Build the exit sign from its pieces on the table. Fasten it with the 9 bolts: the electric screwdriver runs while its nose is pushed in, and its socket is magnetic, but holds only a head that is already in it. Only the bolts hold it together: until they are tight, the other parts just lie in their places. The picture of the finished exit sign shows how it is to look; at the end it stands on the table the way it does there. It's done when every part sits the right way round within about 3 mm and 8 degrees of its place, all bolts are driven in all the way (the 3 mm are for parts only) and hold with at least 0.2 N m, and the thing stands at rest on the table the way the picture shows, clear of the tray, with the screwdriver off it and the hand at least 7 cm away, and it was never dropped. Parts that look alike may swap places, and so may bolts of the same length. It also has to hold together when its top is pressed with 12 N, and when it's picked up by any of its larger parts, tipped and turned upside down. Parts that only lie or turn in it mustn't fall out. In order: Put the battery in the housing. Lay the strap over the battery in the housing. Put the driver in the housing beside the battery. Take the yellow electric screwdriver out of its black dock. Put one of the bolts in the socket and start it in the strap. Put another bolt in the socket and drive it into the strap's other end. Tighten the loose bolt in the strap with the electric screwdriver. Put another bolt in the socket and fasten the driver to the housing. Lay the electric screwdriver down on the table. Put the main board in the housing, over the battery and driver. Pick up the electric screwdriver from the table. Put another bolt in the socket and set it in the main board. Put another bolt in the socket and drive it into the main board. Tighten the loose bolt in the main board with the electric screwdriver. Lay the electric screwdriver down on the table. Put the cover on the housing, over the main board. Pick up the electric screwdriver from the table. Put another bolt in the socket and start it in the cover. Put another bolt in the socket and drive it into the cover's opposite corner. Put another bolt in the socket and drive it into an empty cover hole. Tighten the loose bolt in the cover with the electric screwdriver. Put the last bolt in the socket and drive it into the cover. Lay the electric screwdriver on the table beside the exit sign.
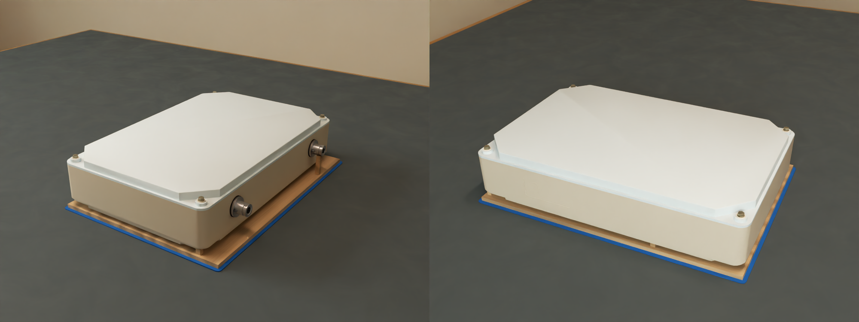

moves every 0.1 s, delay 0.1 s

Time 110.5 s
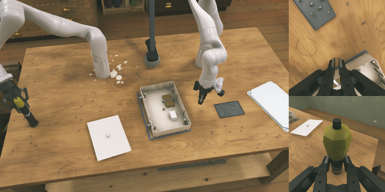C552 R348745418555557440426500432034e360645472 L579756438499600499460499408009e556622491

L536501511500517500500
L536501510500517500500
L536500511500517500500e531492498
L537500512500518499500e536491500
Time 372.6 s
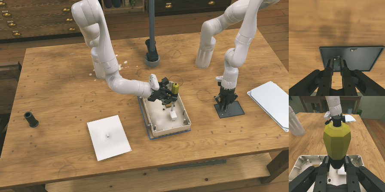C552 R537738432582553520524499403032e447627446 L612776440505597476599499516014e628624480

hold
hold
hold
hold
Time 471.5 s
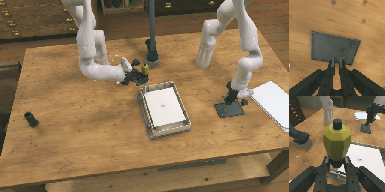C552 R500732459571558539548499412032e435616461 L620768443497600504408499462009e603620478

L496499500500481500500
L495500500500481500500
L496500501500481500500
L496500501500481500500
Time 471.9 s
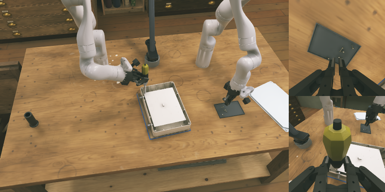C552 R500732459571558539548499412032e435616461 L618768443496600503422499437009e600620477

L497500501500481500500e488501499
L496499500500481500500
L496500501500481500500
L496500501500481500500
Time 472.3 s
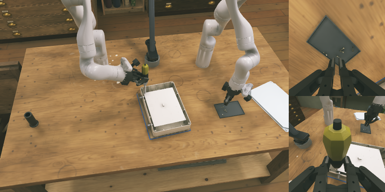C552 R500732459571558539548499412032e435616461 L616767444496600502443499417009e595620477

L497500501500481500500
L497499500500481500500
L496499500500481500500
L496499500500481500500
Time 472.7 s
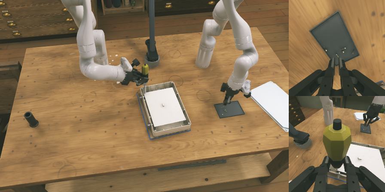C552 R500732459571558539548499412032e435616461 L614767444495600500469499405009e592620477

L496499500500481500500
L496499500500481500500
L496500500500480500500
L496502500501481500500
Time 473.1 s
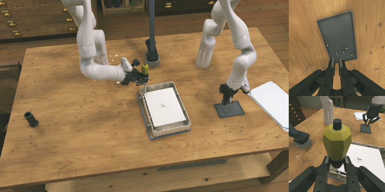C552 R500732459571558539548499412032e435616461 L612767444495600499498499400009e588620478

L498506501501485500500
L498511500500491500500
L499511501500495500500
hold
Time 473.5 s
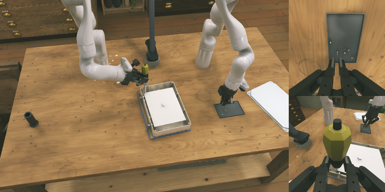C552 R500732459571558539548499412032e435616461 L610769445496600498520499402009e585622475

hold
hold
hold
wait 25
R500499500 L500503499500501499500
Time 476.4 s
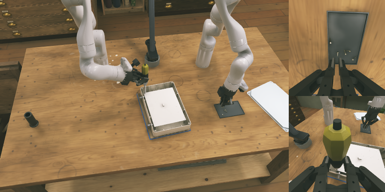C552 R500732459571558539548499412032e435616461 L610771445496600498521499402009e585623474

R500497500 L500509498500502499500
L499512499500503500500
R501499501 L500511500
R501501501 L500508500499501500500
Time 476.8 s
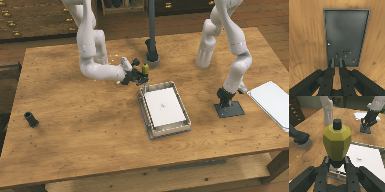C552 R500732459571558539548499412032e435615462 L610774444496600498518499402009e586625472

L500506500
L500503500
L500502500
hold
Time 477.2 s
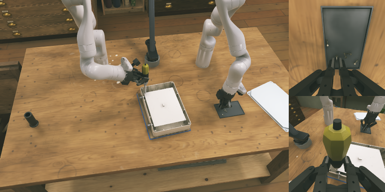C552 R501732459571558539548499412032e435616462 L610776444496600498518498402009e587626470

hold
L500500500
L500500500500500500491
hold
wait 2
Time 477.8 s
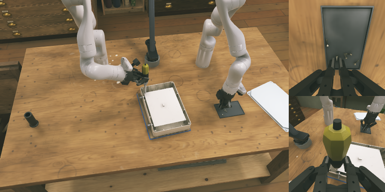C552 R501732459571558539548499412032e435616462 L610777444496600498518498402002e587626470

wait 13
R499500500
R499501500
R500502500
R500503500
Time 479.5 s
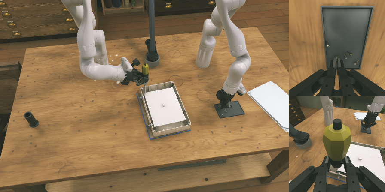C552 R501732459572558539548499412032e435616461 L610777444496600498518498402002e587626470

hold
hold
R500502500
hold
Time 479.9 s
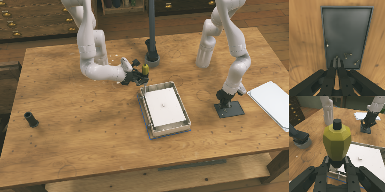C552 R501733459572558539548499412032e435616461 L610777444496600498518498402002e587626470

hold
hold
hold
hold
